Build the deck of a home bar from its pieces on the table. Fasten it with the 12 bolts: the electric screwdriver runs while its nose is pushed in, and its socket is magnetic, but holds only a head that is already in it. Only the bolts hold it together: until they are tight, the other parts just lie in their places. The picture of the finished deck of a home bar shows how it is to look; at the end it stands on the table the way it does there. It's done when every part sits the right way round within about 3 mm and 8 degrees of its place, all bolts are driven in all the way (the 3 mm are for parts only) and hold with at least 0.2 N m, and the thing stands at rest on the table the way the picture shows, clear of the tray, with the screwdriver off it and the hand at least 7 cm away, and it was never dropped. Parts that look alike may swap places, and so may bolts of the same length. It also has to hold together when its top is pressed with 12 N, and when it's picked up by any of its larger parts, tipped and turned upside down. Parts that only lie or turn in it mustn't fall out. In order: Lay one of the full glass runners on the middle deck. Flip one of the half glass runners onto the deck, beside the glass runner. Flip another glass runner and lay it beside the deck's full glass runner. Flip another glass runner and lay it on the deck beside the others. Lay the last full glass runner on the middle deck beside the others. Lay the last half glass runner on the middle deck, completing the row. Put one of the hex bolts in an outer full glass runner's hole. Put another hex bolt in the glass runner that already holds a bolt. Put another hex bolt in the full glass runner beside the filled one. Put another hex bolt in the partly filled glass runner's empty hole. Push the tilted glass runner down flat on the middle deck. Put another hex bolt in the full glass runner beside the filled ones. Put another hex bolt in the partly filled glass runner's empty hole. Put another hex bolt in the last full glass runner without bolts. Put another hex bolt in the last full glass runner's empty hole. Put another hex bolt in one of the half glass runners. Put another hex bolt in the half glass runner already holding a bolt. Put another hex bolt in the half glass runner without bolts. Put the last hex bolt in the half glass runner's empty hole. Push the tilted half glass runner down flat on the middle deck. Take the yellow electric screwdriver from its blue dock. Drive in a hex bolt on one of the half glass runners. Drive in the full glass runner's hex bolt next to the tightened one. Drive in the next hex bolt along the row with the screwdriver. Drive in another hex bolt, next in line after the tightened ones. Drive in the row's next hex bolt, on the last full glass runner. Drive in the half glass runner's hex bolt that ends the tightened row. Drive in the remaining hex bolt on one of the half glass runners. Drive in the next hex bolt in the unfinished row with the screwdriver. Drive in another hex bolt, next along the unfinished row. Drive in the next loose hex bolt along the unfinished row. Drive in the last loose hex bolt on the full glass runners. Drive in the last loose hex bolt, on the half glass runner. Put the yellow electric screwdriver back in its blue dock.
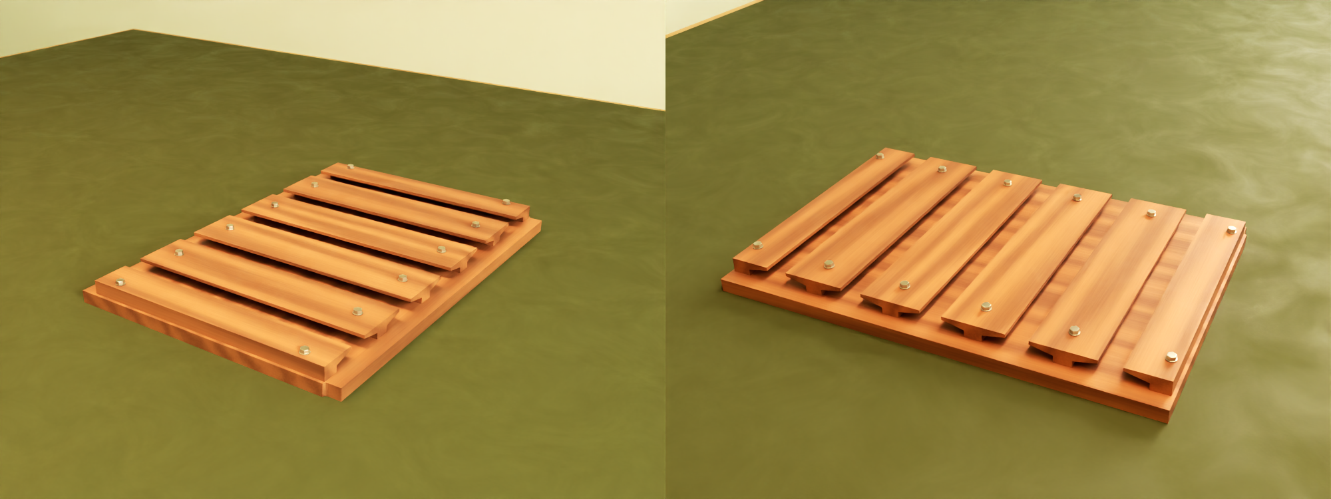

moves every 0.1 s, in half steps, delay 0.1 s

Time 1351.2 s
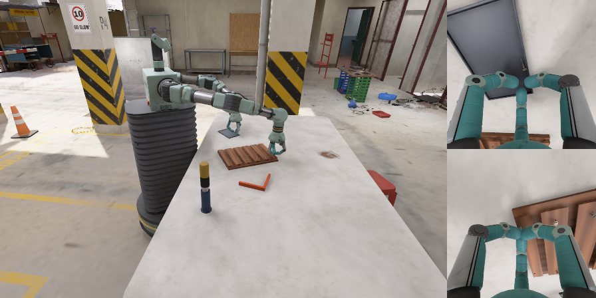C527 R577665551500600500410500543000t500492631i505503630m494504631e511583537 L522668642499600499562501578012t500514632i512493633m488493632e475589690

R496488502i495497496m506497496
R496482502t500505497i494496495m506496495
R496480502
R496480502
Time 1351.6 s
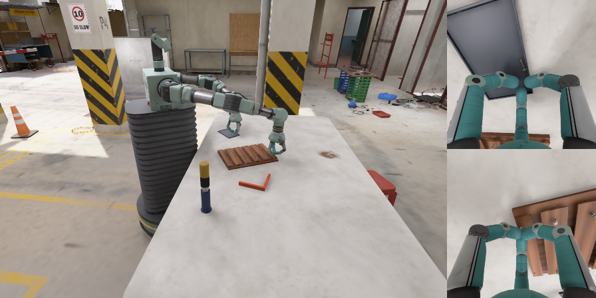C527 R577664552500600500410500543000t500492631i505503631m494504631e511582537 L522668642499600499562501578012t500514632i512493633m488493632e475589690

R496482502
hold
hold
hold
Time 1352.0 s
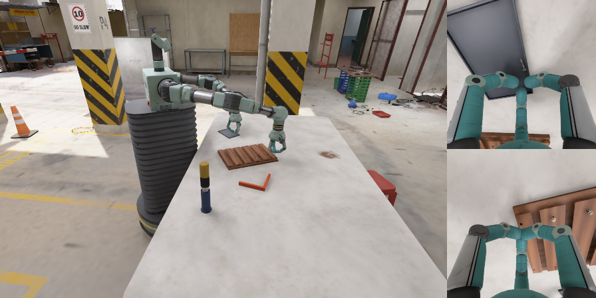C527 R577662552500600500410500543000t500492631i505503631m494504631e511581536 L522668642499600499562501578012t500514632i512493633m488493632e475589690

hold
hold
hold
Rm507496495
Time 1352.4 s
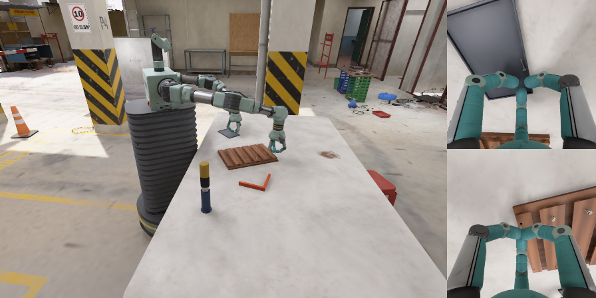C527 R577661552500600500410500543000t500492631i505503631m494504631e511581536 L522668642499600499562501578012t500514632i512493633m488493632e475589690

hold
hold
hold
hold
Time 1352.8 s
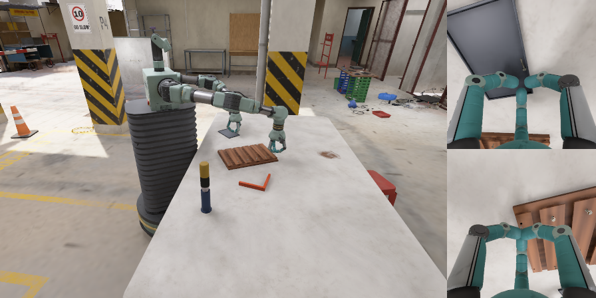C527 R577661552500600500410500543000t500492631i505503631m495504631e511581536 L522668642499600499562501578012t500514632i512493633m488493632e475589690

hold
hold
hold
hold
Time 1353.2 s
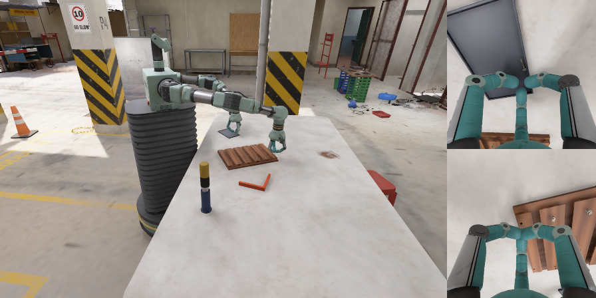C527 R577661552500600500410500543000t500492631i505503631m495504631e511581536 L522668642499600499562501578012t500514632i512493633m488493632e475589690

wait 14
Rm507496494
hold
hold
hold
hold
hold
R496494502 L496496502
R494492502 L496486504
R494490502 L492476510
R494486500 L483460523
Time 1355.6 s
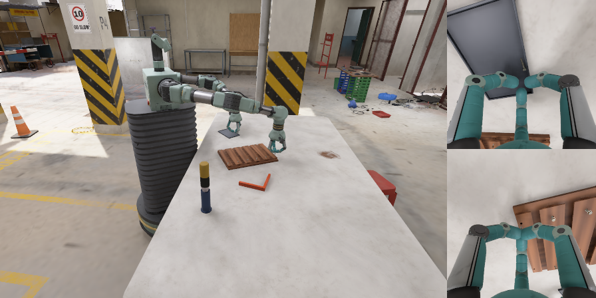C527 R577661552500600500410500543000t500492631i505503631m495504631e511581536 L522668642499600499563501578012t500514632i512493633m488493632e475588691

R494484502 L468450541
R494482506 L454446564
R492482512 L441446586
R487480520e506486510 L430448603500500500500
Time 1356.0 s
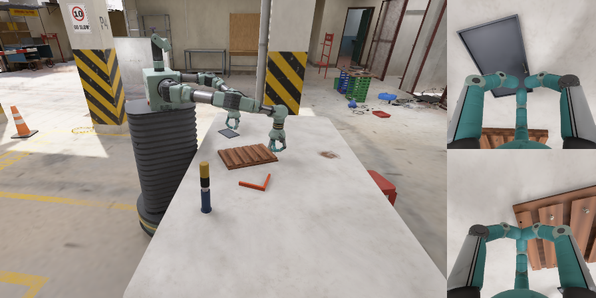C527 R577660552500600500410500543000t500492631i505503631m495504631e511580536 L519662646500600499563501578012t500514632i512493633m488493632e474584698

R483480529 L424452615e445466624
R478480541500500500500 L421452621
R474486551 L419456623
R470490563 L419458623
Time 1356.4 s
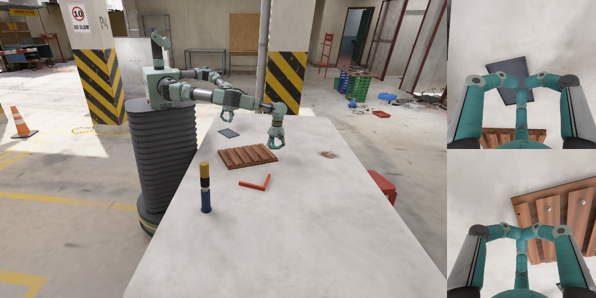C527 R576657555500600500410500543000t500492632i505503631m495504631e511577535 L509655663500600499562500578012t500514632i512493633m488493632e466577717

R467492573 L419456621
R465492579 L419458621
R463494585 L419458621
R463494585 L421460621
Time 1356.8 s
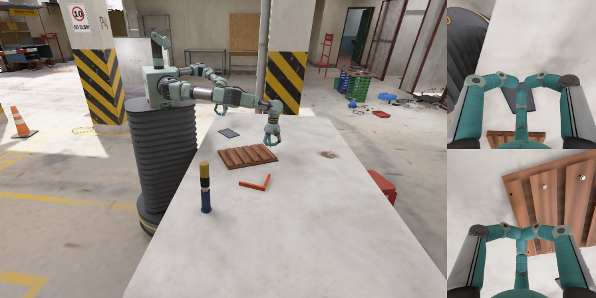C527 R571656565499600500410500543000t500492632i505503631m495504631e511575536 L497648681500600499562500578012t500514632i512493633m488493632e453572735

R463496585 L423460621
R463496585 L423460619
R461496585 L421460617
R461494587 L422460615
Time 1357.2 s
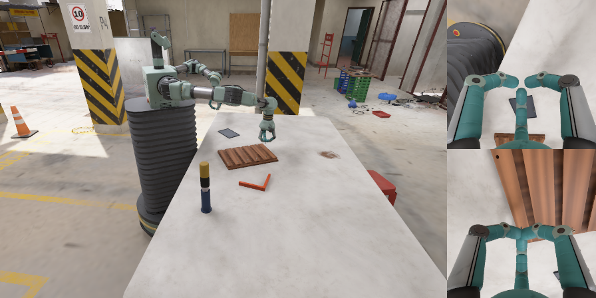C527 R566656578499600500410500543000t500492632i505503631m495504631e512574539 L486643699500600499563500578012t500514632i512493633m488493632e437567748

R459494586 L422460615502500500500
R459494586 L421458617
R461496585 L422456615
R461496583e514496553 L426458607
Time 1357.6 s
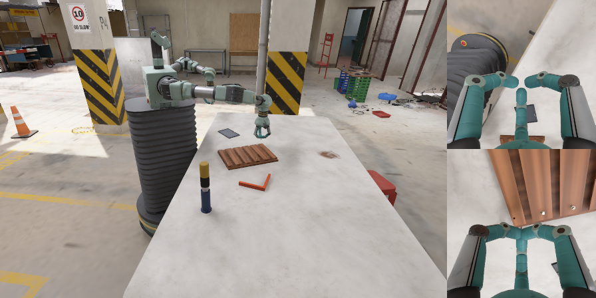C527 R560656593500600499410500543000t500492632i505503631m495504631e514574545 L473636719501600500563500578012t500514632i512493633m488493632e413563760

R461498585 L434464594e397494518
R463498585e514496559 L449472574
R463502585 L462482553e444508504
R463498585e512500562 L477486531
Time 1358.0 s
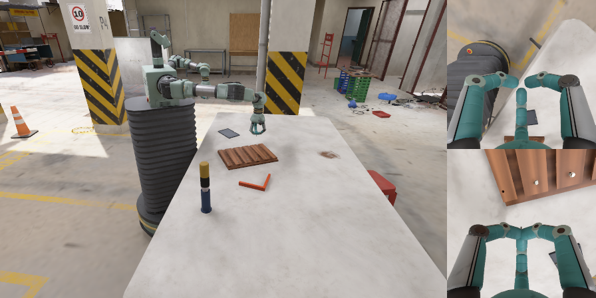C527 R555656604500600499410500543000t500492632i505503631m495504631e516573550 L464632733501600500563500578012t500514632i512493633m488493632e400562763

R463498585 Le486508497
R461496583e510500564
R461498583 Le502508494
R461498583e507500568 L498496498500500500500
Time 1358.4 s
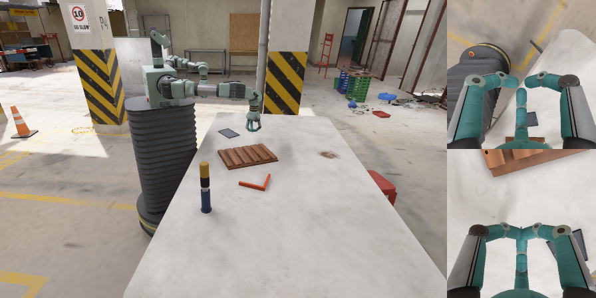C527 R550656617500600499410500543000t500492632i505503631m495504631e518574559 L461630737501600500563500578012t500514632i512493633m488493632e396562763

R461500585
R461500583
R461496585
R461498585
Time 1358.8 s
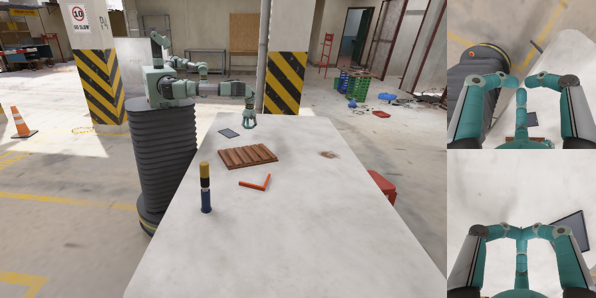C527 R543656632500600499410500543000t500492632i505503631m495504631e519574571 L461630737500600500563500578012t500514632i512493633m488493632e396562763

R461498587
R461498585
R461498585
R463498583
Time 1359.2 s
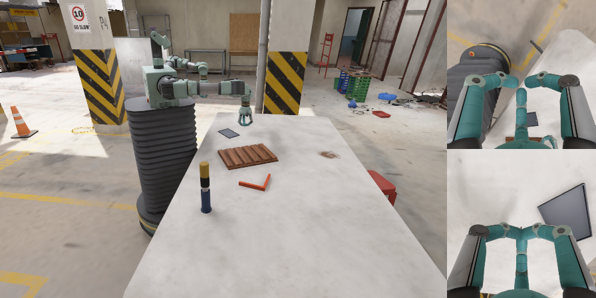C527 R539656643500600499410500543000t500492632i505503631m495504631e518574580 L461630737500600500563500578012t500514632i512493633m488493632e396562763

R465498583
R465498583
R465498583
R465500577
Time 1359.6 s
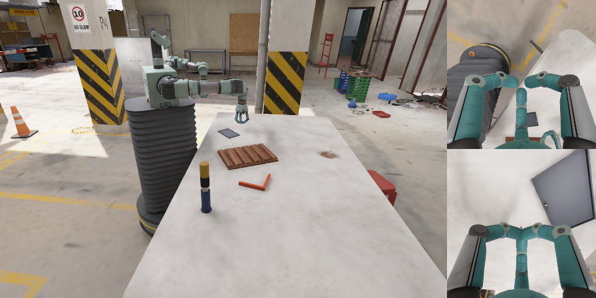C527 R533656656500600499410500543000t500492632i505503631m495504631e517575591 L461630737500600500563500578012t500514632i512493633m488493632e396562763

R467504571
R472510559
R476514549
R480518539
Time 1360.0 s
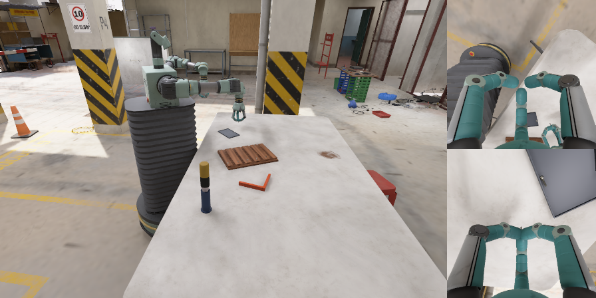C527 R529657668499600499410500543000t500492632i505503631m495504631e514577602 L461630737500600500563500578012t500514632i512493633m488493632e396562763

R485522529
R489528520
R494532512
R496534504
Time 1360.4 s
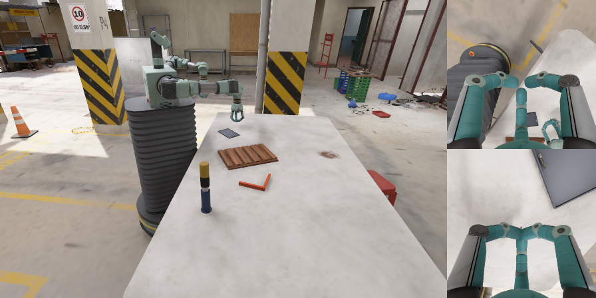C527 R526661673499600499410500543000t500492632i505503631m495504631e511580608 L461630737500600500563500578012t500514632i512493633m488493632e396562763

R498532502
R498526498
R498522498
R498516496
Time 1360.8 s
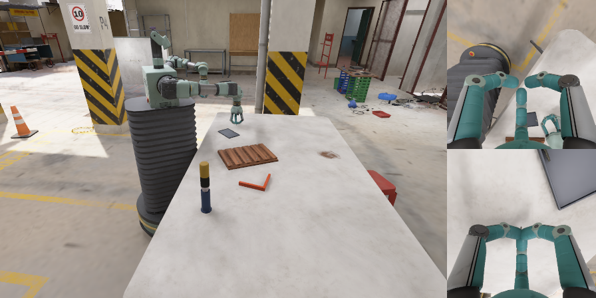C527 R526666675499600499410500543000t500492632i505503631m495504631e510584610 L461630737500600500563500578012t500514632i512493633m488493632e396562763

R496510496
R498504496
hold
hold
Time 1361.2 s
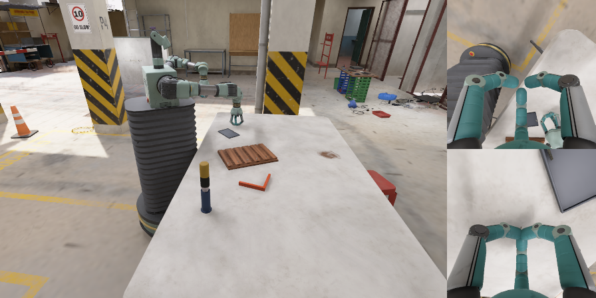C527 R526668674500600499410500543000t500492632i505503631m495504631e510586610 L461630737500600500563500578012t500514632i512493633m488493632e396562763

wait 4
R498498498
R500500498
R502502496502500500500
R504502494
R506502494
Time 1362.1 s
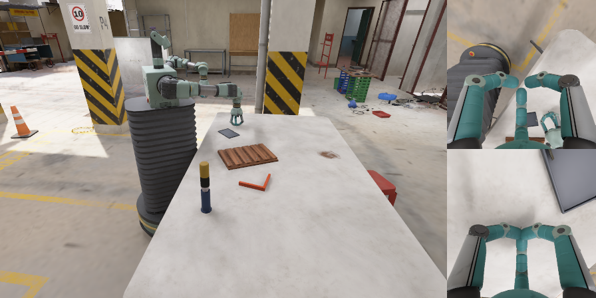C527 R526669674500600499410500543000t500492632i505503631m495504631e510586610 L461630737500600500563500578012t500514632i512493633m488493632e396562763

R506502494
R506502494
R506504492
R506506492t500502499i497498498m503498497
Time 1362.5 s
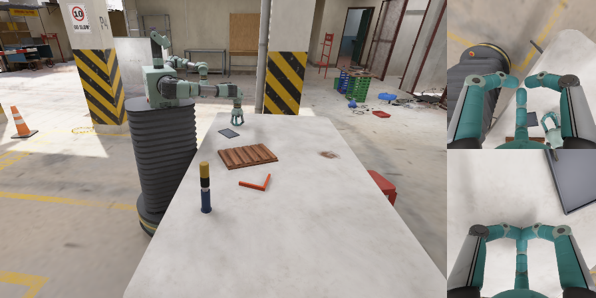C527 R527669674500600500410499543000t500492631i505503631m495504631e510586609 L461630737500600500563500578012t500514632i512493633m488493632e396562763

Rt500499500i500500501m500499500
R506504492t500498500i501501500m498501500
R514502489t500497500i503502500m497501500
R516492489t500496500i504502500m496502500
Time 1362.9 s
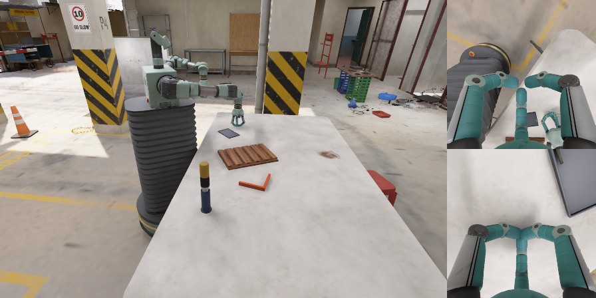C527 R529670673499600500410499543000t500490632i505503631m494504631e510587609 L461630737500600500563500578012t500514632i512493633m488493632e396562763

R514482493i504502501
R506474498i504502501m496502501
R500472502i503502501
R496468508i502501501m498501501
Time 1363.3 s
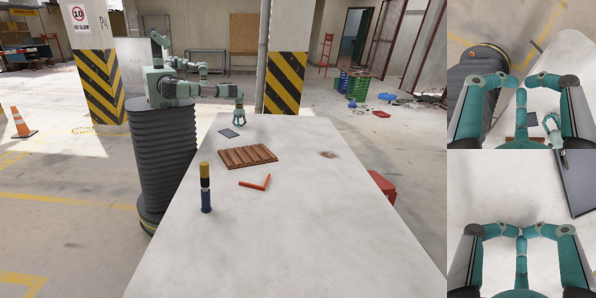C527 R531669672499600500410500543008t500487632i510506631m490506631e510586609 L461630737500600500563500578012t500514632i512493633m488493632e396562763

R491466516t500499501
R489460522
R487454528
R487452528
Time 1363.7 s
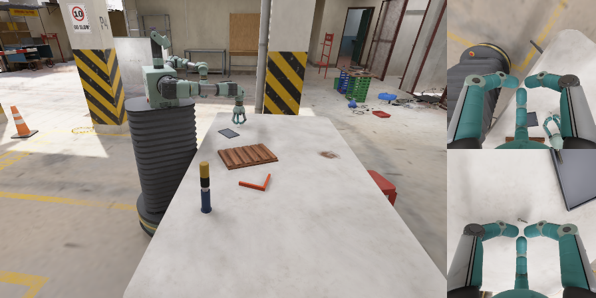C527 R530664675500600500410500543011t500486632i511507632m489507632e510583610 L461630737500600500563500578012t500514632i512493633m488493632e396562763

R487452528
R487460524i501500501
R491468518
R494478510
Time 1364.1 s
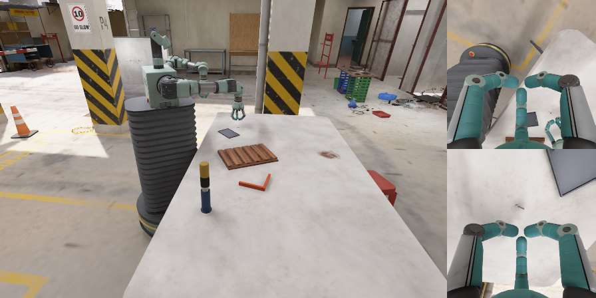C527 R528658679500600500410500543011t500486633i512507632m489507632e509579614 L461630737500600500563500578012t500514632i512493633m488493632e396562763

R496486504
hold
R498496498
hold
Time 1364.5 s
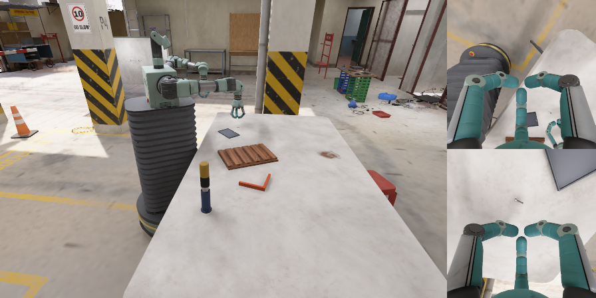C527 R528655681500600500410500543011t500486633i512507633m489507632e508578615 L461630737500600500563500578012t500514632i512493633m488493632e396562763

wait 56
R498490496 L504500492500496500500
R498480494 L513502484500490500500
R503466484504500500500 L529508471502478500500
R505452470508500500500i500501500m499501501 L548516458502464500500
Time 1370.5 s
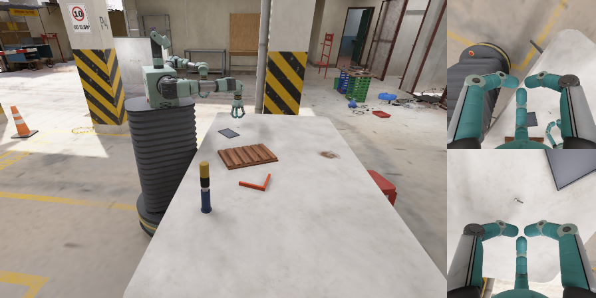C527 R528655681500600500410500543011t500486633i512507633m489507632e508578615 L462630736500600500561500579012t500514632i512493633m488493632e397562763

R512440448514500501500 L568524441504450500500
R519432427520500501500 L587530427504438500500
R524430403528500503500 L597536416504428500500
R530432387532500503500i501500500 L603540412504424498500
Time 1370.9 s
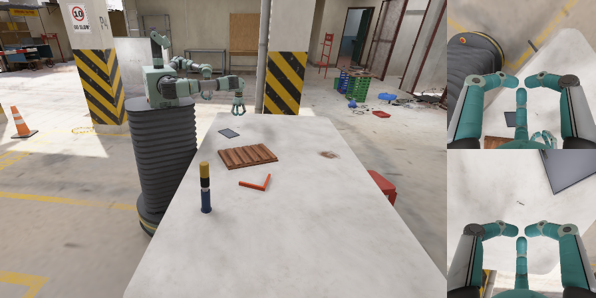C527 R529647675500600505410497543012t500486633i512507633m488507633e513573605 L470634729500600501543499590012t500514632i512493633m488493632e409564761

R531438375536500503500t500499500m499500500 L604540410504422498500
R531440371536500503500 L602538410504422498500
R531442369538500503500 L601536412504422498500
R533442367538500503500 L601536412504422498500
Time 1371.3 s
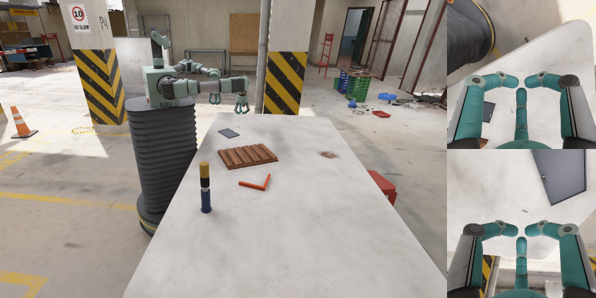C527 R534638659498597523410488542013t500485633i513507633m487507633e518570577 L486640716499600503504497600012t500514632i512493633m488493632e429569753

R535444367538500503500 L605536412504420498500
R535444371538500503500 L605538410504420498500
R533448381534500503500 L607540410504420498500
R528452393532500503500 L607540412504422498500
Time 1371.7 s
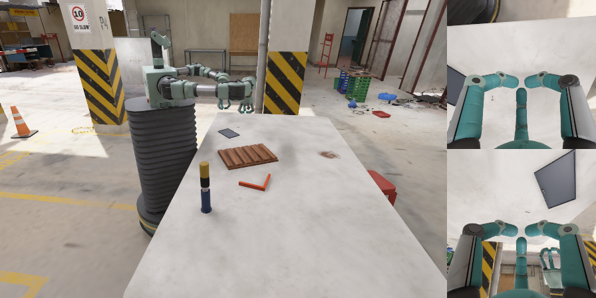C527 R540629639497591542410479539014t500485633i513507633m487507633e516572549 L502646703497600504463495593012t500514632i512493633m488493632e447575741

R523460415526500501500 L609540412504422498500
R516470437520500501500 L609540414506422498500
R510478460 L601538418504426498500
L591536423504432498500
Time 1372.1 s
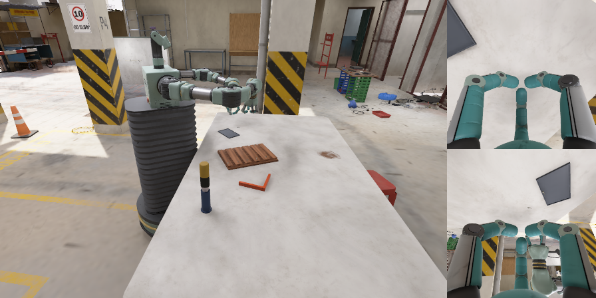C527 R544623625496583555411472535014t500485633i513507633m487507633e509574532 L519652690495600505429493570012t500514632i512493633m488493632e462582722

R498492492502500500500 L572528439504444498500
L554520454502458498500
L533510471502474498500
hold
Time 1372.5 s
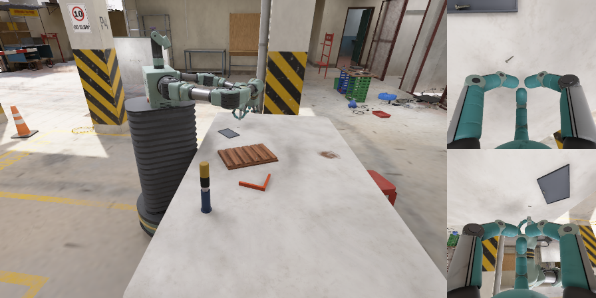C527 R545622622496582557411471534014t500485633i513507633m487507633e508574530 L532658679493600505410491544012t500514632i512493633m488493632e471587702

hold
hold
hold
hold
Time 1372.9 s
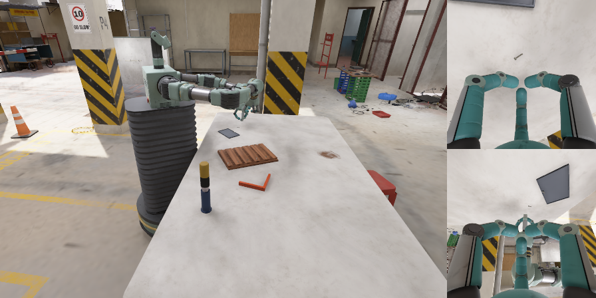C527 R545622622495582557411471534014t500485633i513507633m487507633e508574530 L535659677493600505408492538012t500514632i512493633m488493632e473588697

hold
R498502500 L496502500
R498516500 L496516502
R498534502e504538506 L496534502e502536490
R498548502 L496548502e502552492
R498552502 L496552500e504558494
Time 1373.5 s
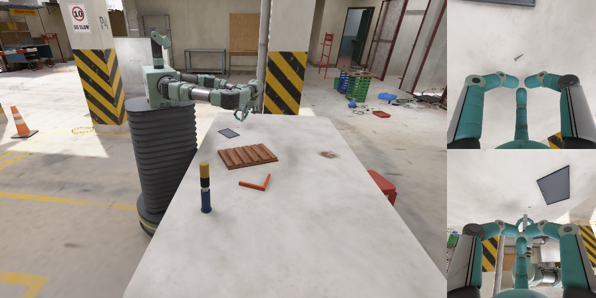C527 R545624622495582557411471534014t500485633i513507633m487507633e508576530 L535661677493600505408492538012t500514632i512493633m488493632e473589697

R498540502 L496540502
hold
hold
hold
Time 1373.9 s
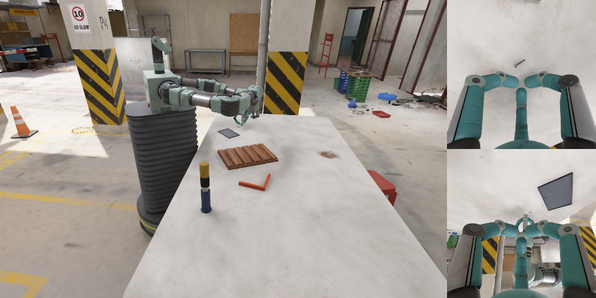C527 R545631622495582557411471534014t500485633i513507633m487507633e508584530 L535668677493600505408491538012t500514632i512493633m488493632e473596697

R496498500 L496498500
L496498500
hold
hold
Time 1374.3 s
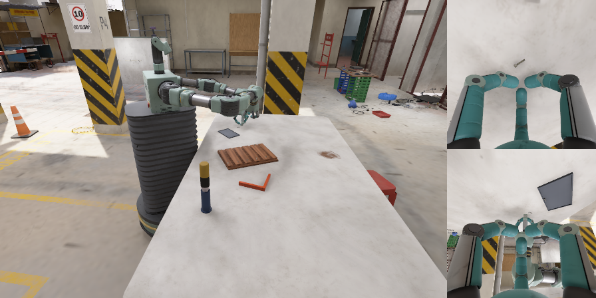C527 R545631622496582557411471534014t500485633i513507633m487507633e508584530 L535668677493600505408492538012t500514632i512493633m488493632e473596697

hold
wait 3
L496490502
L496482502
L496474502500498502500
